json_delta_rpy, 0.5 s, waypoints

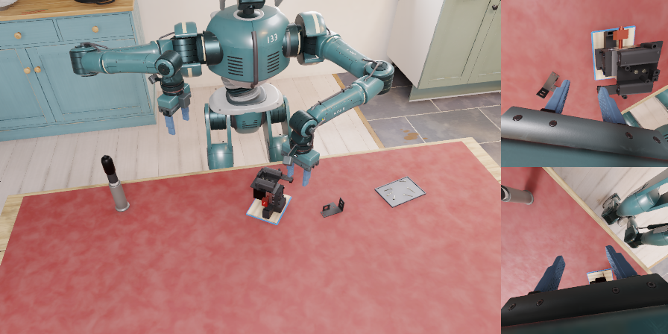R 286 -271 272, 0 0 -100, -82 57 0, 72. L 470 76 148, 0 0 -100, -81 -58 0, 50. Base. Camera 1342 -214 1029, -73 12 -68, 17 99 -1

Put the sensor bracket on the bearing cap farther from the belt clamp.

{"right": {"position": {"x": 0.1, "y": -0.1, "z": 0.1}}, "left": {"position": {"x": 23.8, "y": 93.1, "z": -67.2}, "rotation": {"roll": 0.3, "pitch": 0.1, "yaw": -22.8}, "grip": 0.42}}
